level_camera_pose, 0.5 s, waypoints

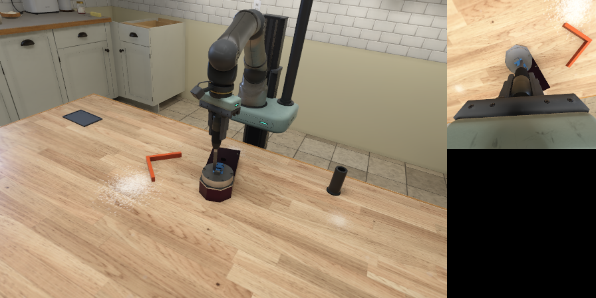R 15 402 727, 0 100 -1, -79 1 61, 30. Base. Camera 617, 4 53 85, 100 -8 0
R504601432500600499421501561030 B500500500

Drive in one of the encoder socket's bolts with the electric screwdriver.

R504601432501600500421501561001
